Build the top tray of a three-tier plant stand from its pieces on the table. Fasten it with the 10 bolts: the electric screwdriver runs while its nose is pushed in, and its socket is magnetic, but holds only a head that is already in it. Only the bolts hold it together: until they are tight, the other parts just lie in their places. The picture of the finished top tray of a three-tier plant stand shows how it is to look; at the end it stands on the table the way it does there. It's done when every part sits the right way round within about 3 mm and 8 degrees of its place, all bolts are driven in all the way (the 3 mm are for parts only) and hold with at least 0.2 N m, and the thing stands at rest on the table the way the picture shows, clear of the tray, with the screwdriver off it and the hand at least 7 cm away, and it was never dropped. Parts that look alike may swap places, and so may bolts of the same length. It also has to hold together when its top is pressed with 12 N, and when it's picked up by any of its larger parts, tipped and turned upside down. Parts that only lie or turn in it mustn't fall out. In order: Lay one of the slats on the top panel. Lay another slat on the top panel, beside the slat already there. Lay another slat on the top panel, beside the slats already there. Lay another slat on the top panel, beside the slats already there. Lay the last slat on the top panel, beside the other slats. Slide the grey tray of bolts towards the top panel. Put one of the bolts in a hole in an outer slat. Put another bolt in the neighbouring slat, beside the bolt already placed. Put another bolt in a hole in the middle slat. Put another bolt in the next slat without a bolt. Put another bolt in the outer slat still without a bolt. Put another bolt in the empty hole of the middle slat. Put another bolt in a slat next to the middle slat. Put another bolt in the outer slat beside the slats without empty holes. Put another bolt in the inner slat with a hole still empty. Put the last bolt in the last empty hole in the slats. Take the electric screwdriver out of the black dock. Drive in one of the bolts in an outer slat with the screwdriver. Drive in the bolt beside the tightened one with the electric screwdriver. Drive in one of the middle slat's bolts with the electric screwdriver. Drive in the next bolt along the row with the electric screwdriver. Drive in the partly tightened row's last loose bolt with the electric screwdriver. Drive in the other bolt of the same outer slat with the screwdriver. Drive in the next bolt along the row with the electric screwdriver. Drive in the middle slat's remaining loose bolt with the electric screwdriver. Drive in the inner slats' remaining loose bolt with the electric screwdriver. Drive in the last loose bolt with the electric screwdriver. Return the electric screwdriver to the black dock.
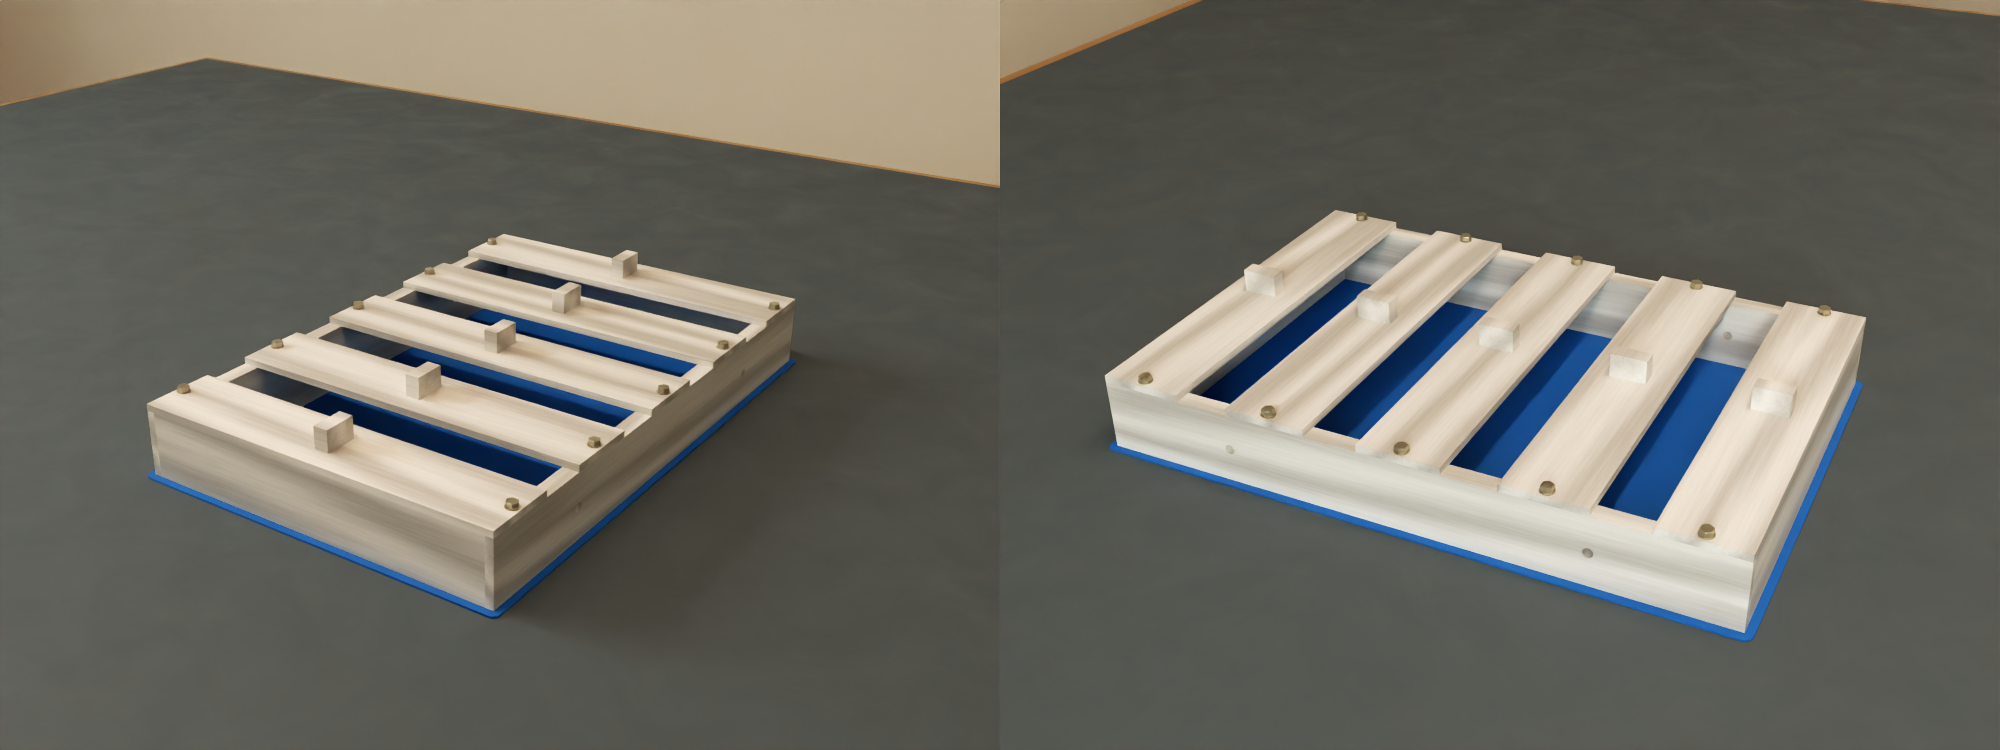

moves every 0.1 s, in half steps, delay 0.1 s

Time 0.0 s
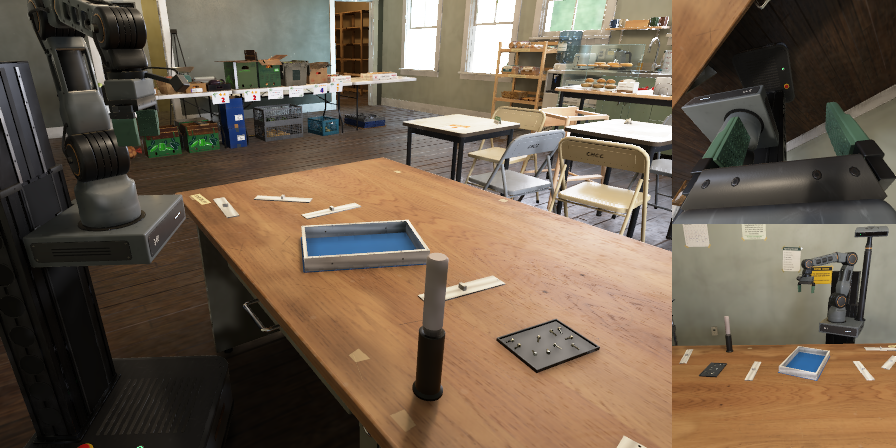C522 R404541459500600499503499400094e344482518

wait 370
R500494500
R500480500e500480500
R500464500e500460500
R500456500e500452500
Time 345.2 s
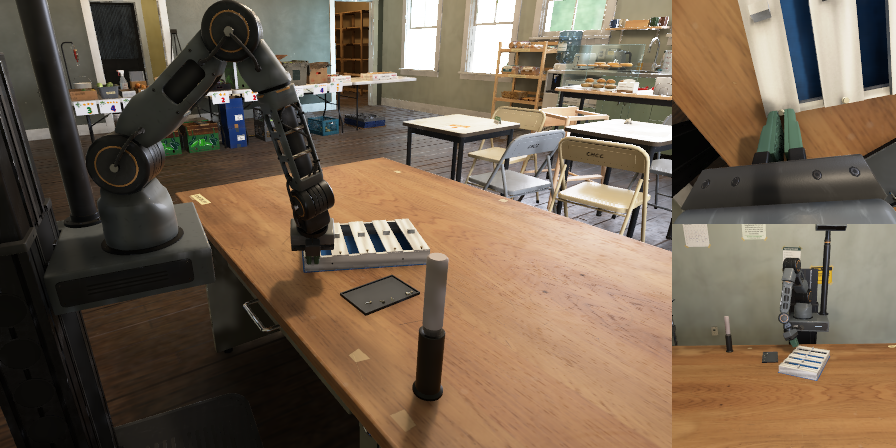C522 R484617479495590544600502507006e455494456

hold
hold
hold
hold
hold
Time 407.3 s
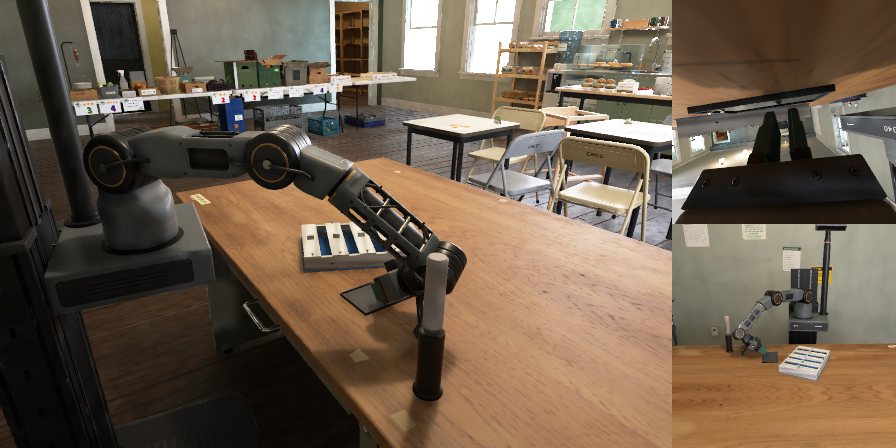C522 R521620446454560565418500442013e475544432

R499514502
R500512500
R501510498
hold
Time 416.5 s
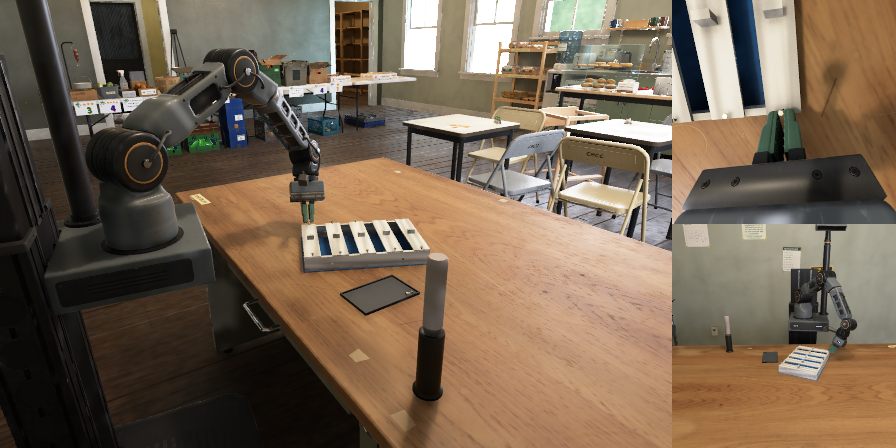C522 R478617536504590457402496482006e441512508

R497502501
R499502497
hold
R502502497
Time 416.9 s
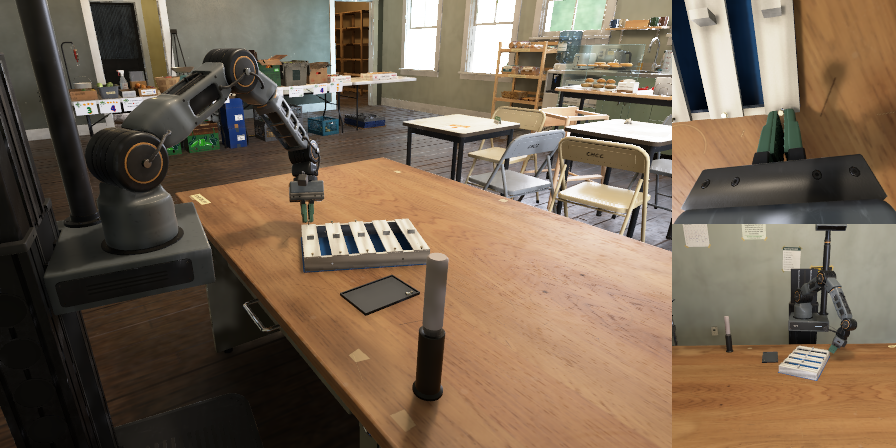C522 R478617536505590457402496482006e440512508

R503502499
hold
R502504501
hold
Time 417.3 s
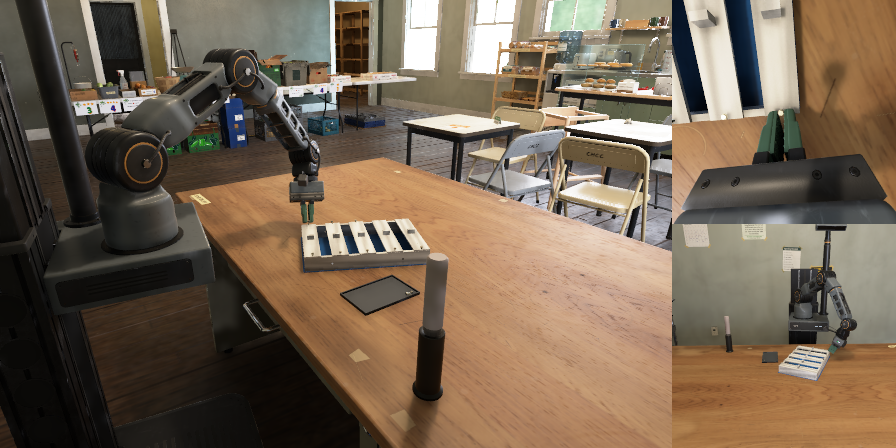C522 R478617535504590456402496482006e440513508

hold
hold
R502500501
hold
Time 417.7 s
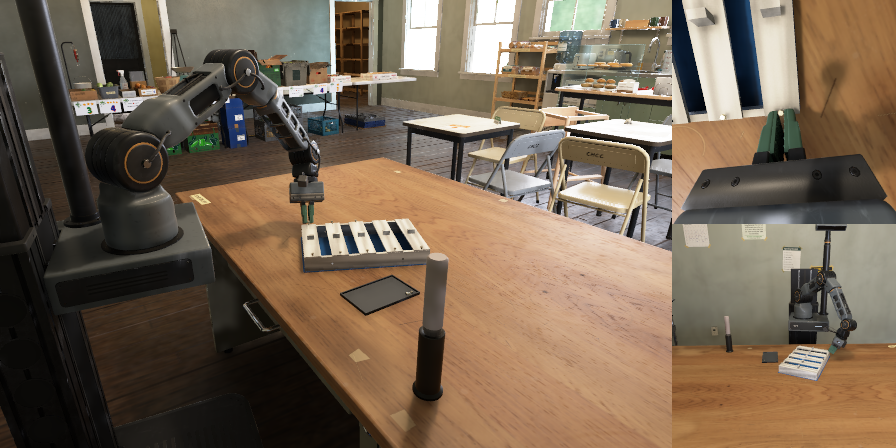C522 R478617535504590457402496482006e441513508

hold
hold
hold
hold
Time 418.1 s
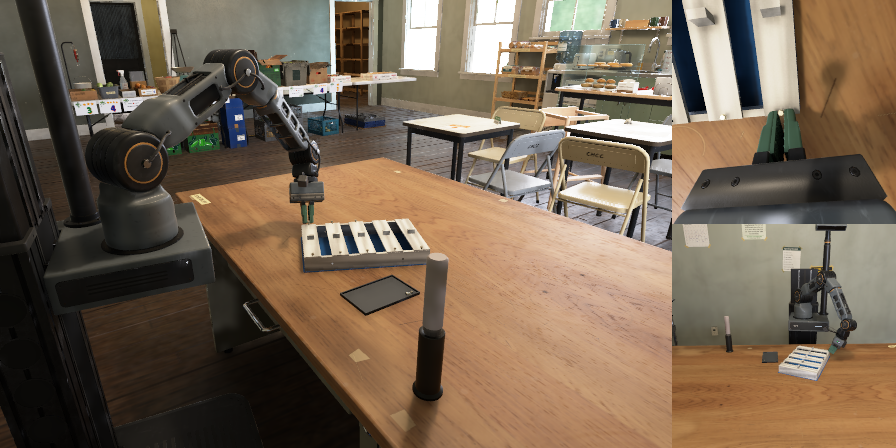C522 R478617535504590457402496482006e441513508

hold
hold
hold
hold
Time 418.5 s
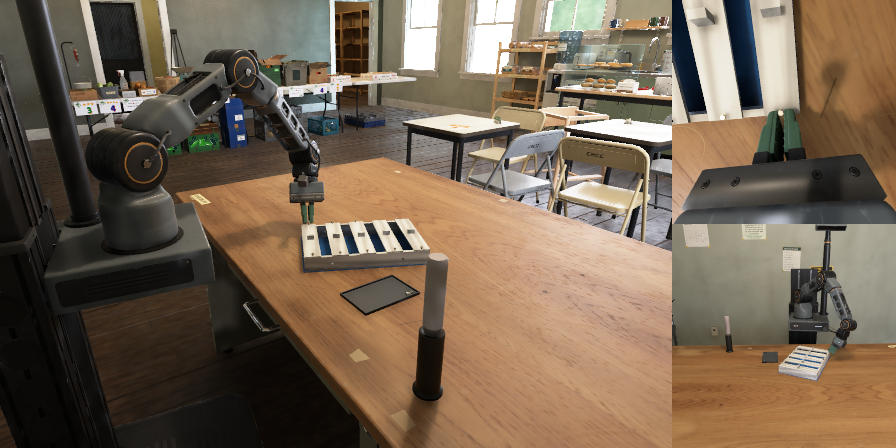C522 R478617535504590457402496482006e441513508

hold
hold
hold
hold
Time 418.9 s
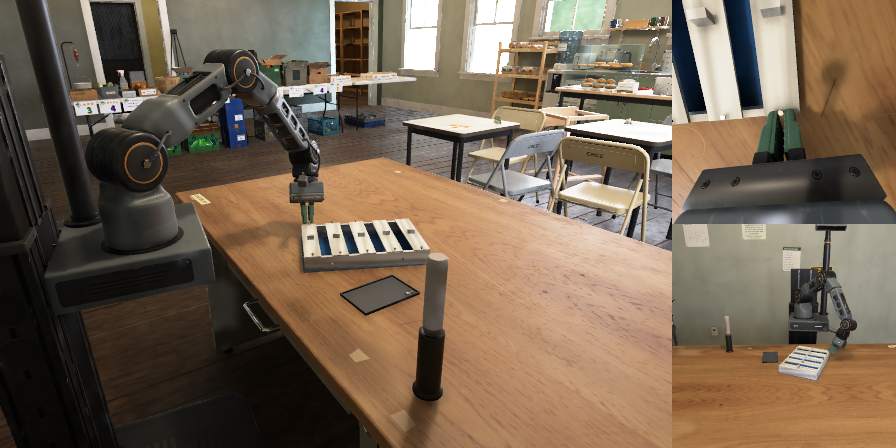C522 R478617535504590457402496482006e441513508

hold
hold
hold
hold
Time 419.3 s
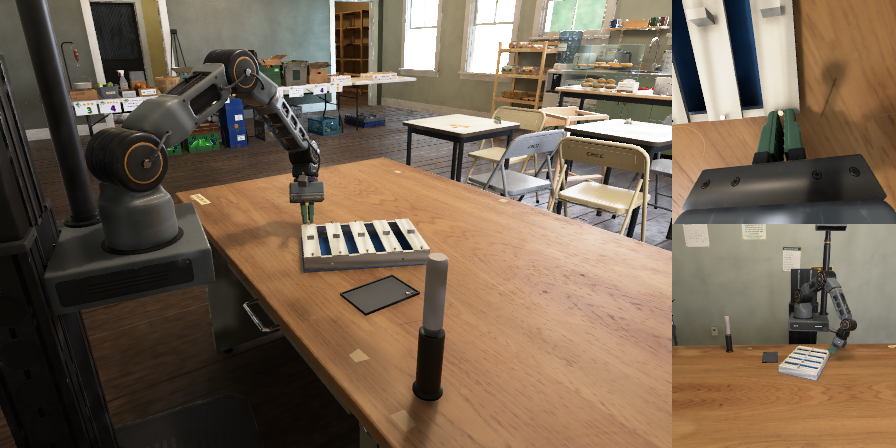C522 R478617535504590457402496482006e441513508

hold
hold
hold
hold
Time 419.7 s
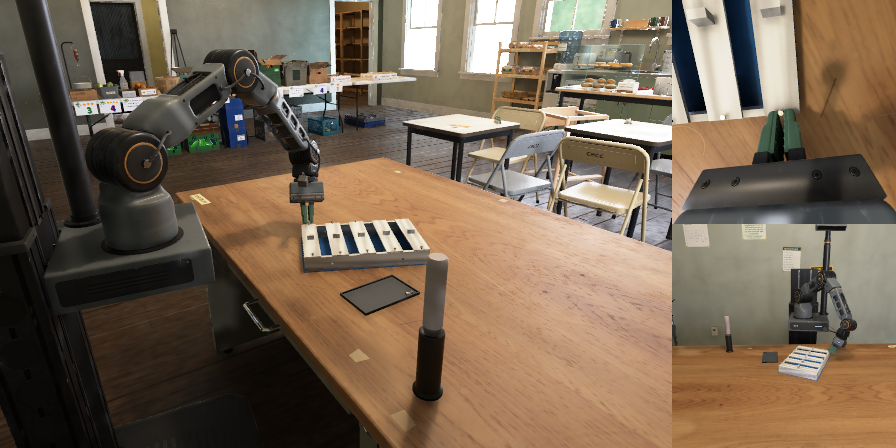C522 R478617535504590457402496482006e441513508

hold
hold
hold
hold
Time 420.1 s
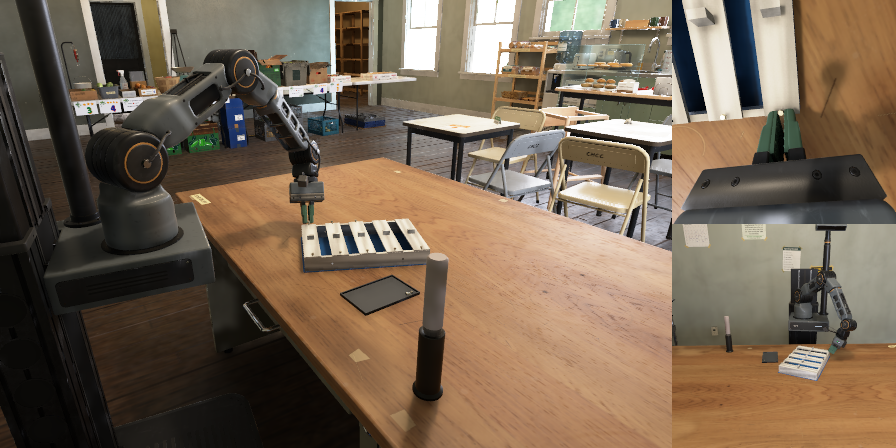C522 R478617535504590457402496482006e441513508

hold
hold
hold
hold
hold
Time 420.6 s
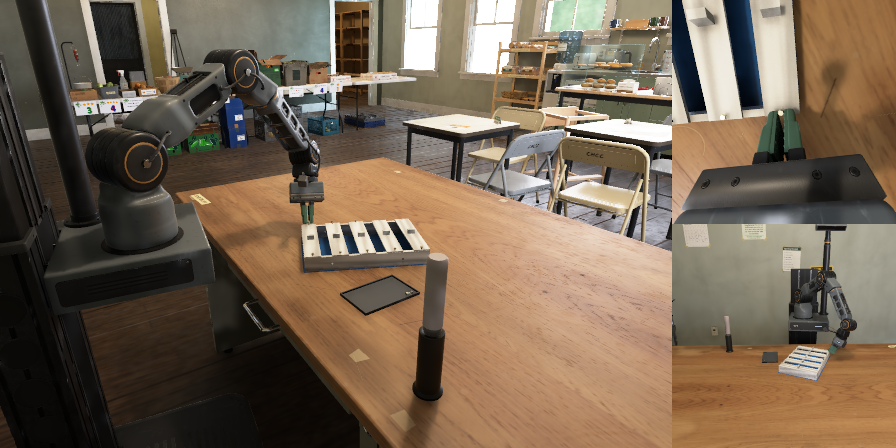C522 R478617535504590457402496482006e441513508

hold
hold
hold
hold
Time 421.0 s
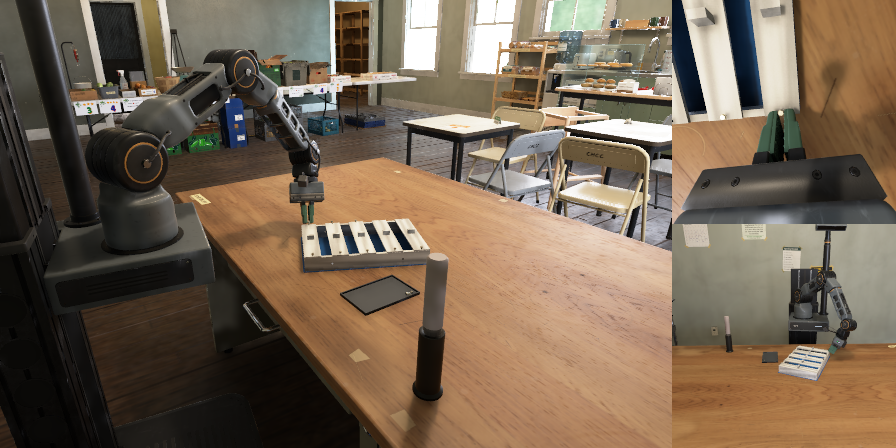C522 R478617535504590457402496482006e441513508

hold
hold
hold
hold
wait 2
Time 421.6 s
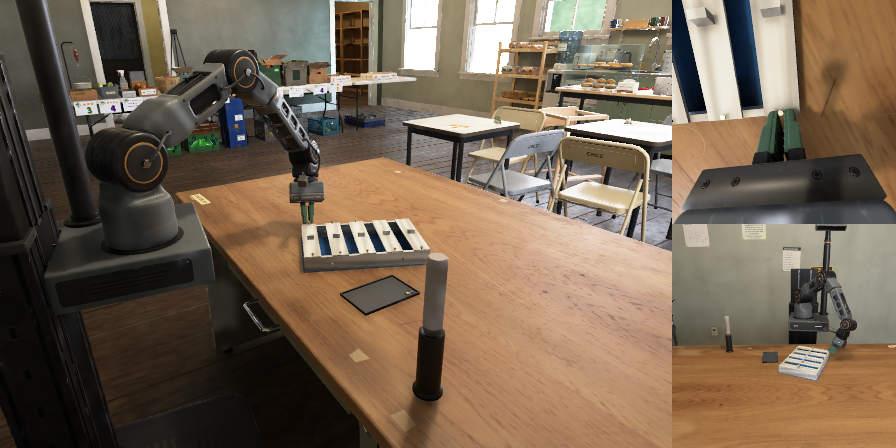C522 R478617535504590457402496482006e441513508

hold
hold
hold
hold
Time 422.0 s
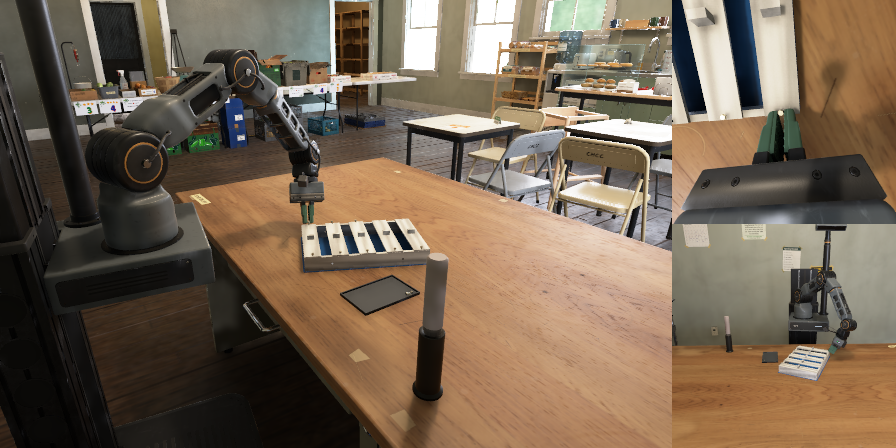C522 R478617535504590457402496482006e441513508

hold
hold
hold
hold
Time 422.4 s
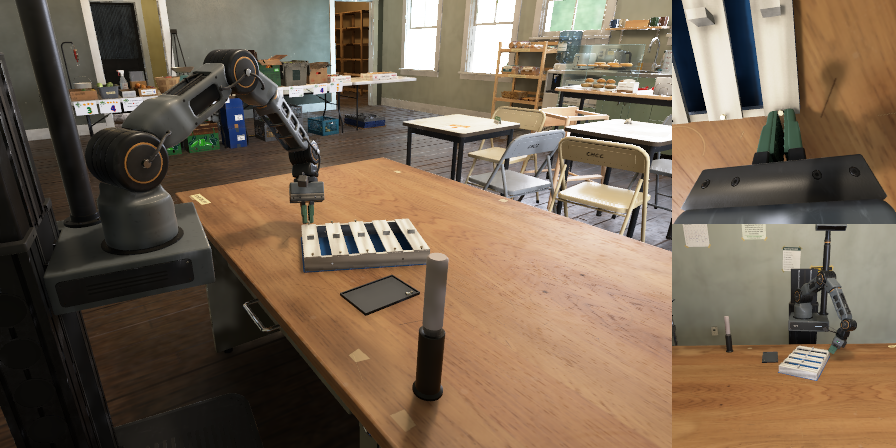C522 R478617535504590457402496482006e441513508

hold
hold
hold
hold
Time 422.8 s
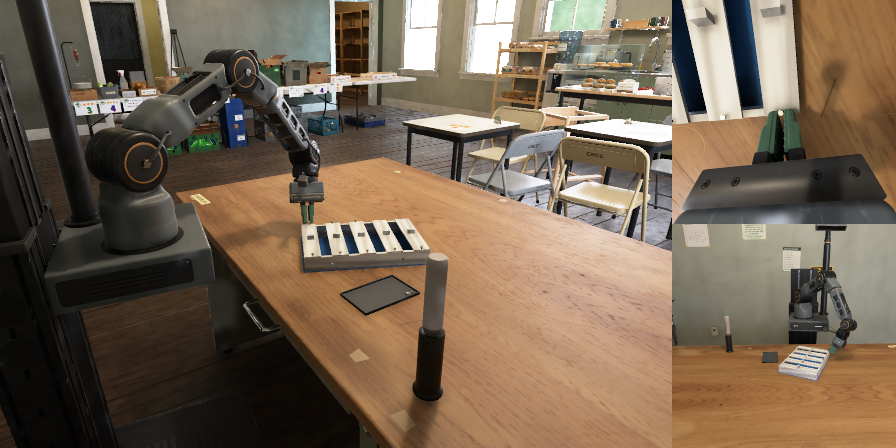C522 R478617535504590457402496482006e441513508

hold
hold
hold
hold
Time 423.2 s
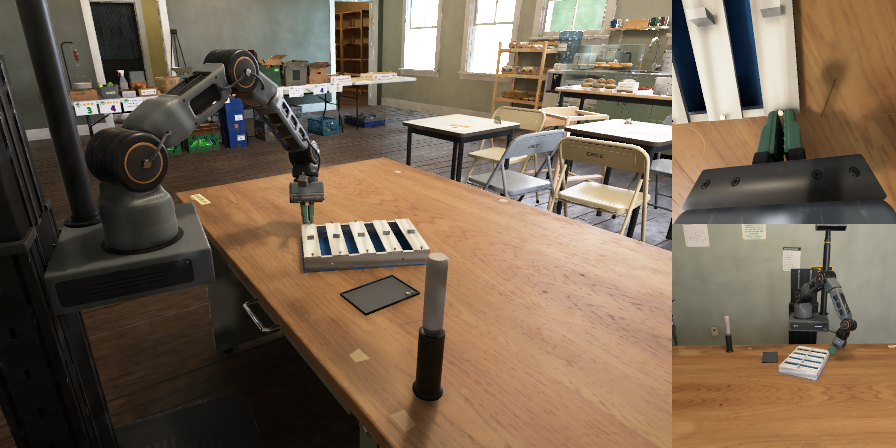C522 R478617535504590457402496482006e441513508

hold
hold
hold
hold
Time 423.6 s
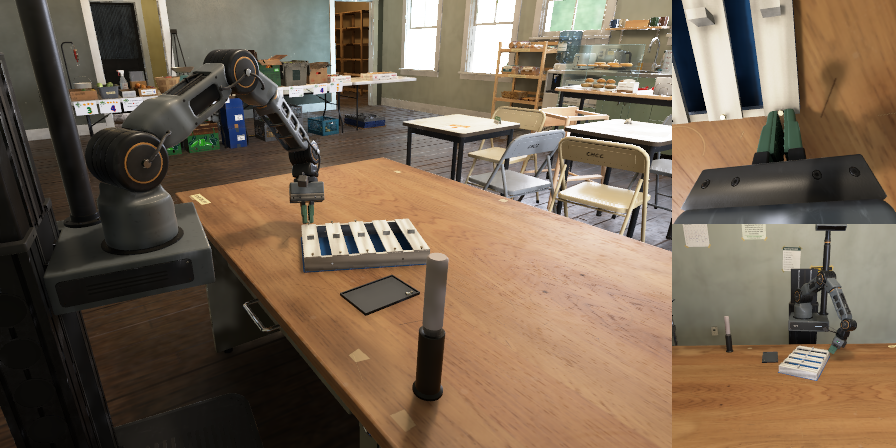C522 R478617535504590457402496482006e441513508

hold
hold
hold
hold
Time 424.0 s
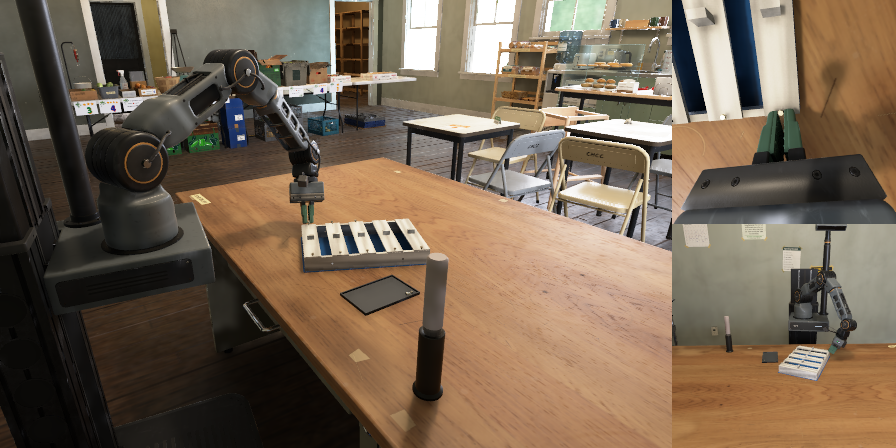C522 R478617535504590457402496482006e441513508

hold
hold
hold
hold
hold
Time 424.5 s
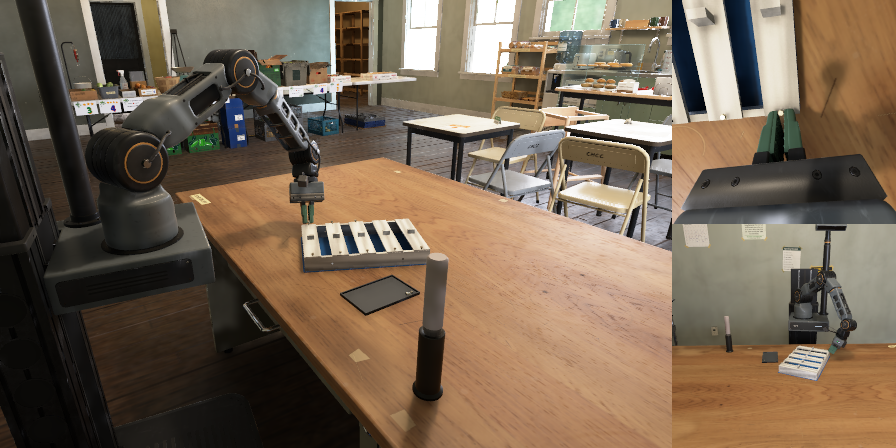C522 R478617535504590457402496482006e441513508

hold
hold
hold
hold
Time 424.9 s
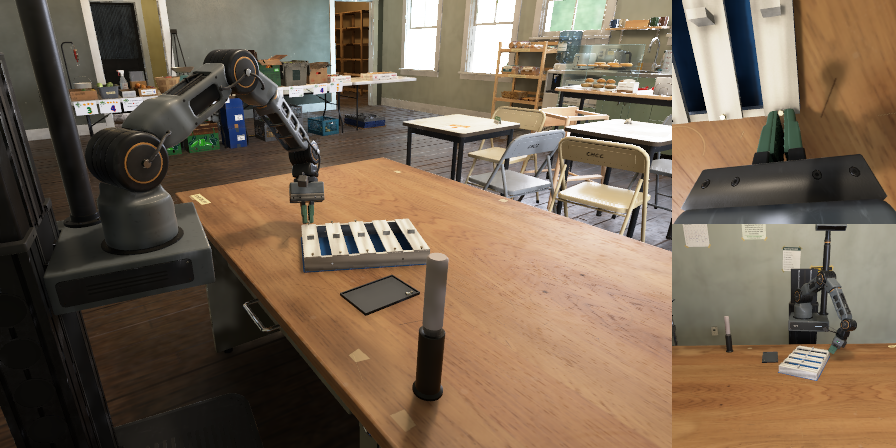C522 R478617535504590457402496482006e441513508

hold
hold
hold
hold
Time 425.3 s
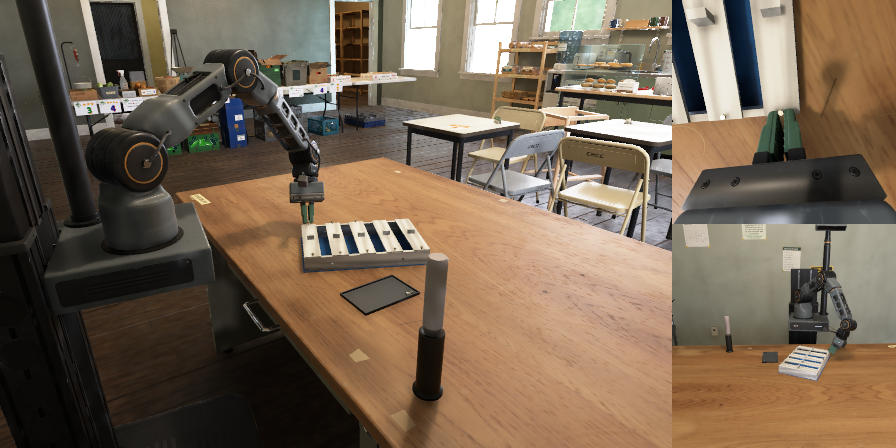C522 R478617535504590457402496482006e441513508

hold
hold
hold
hold
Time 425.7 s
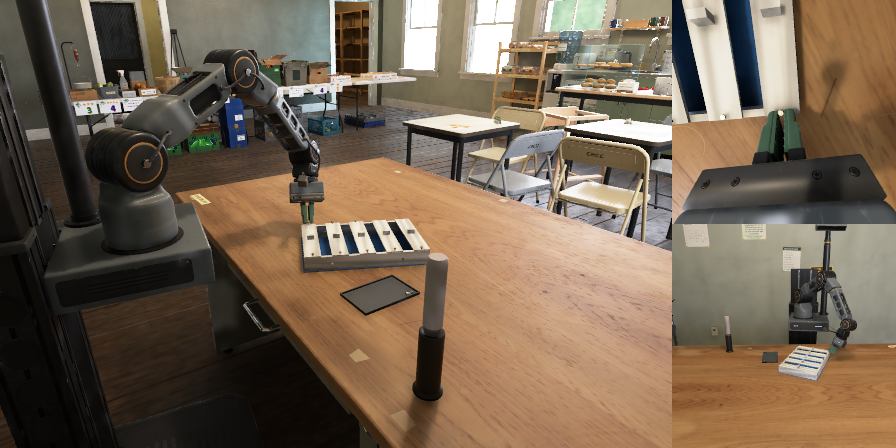C522 R478617536504590457402496482006e441513508

hold
hold
hold
hold
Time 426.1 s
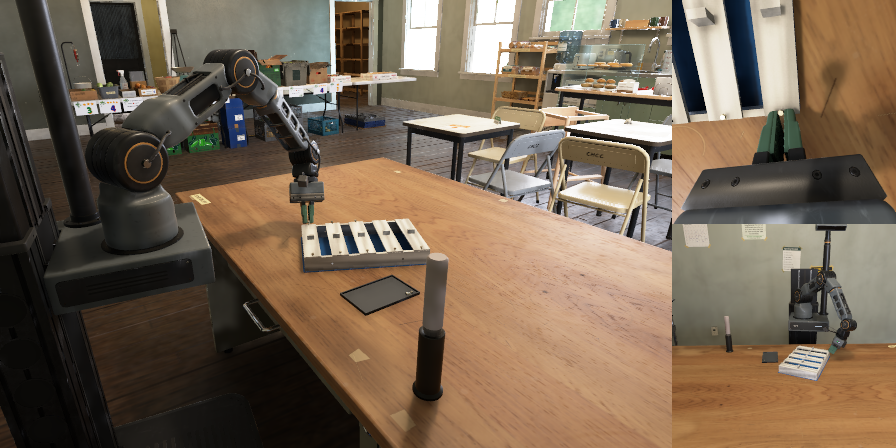C522 R478617536504590457402496482006e441513508

hold
hold
hold
R502502501
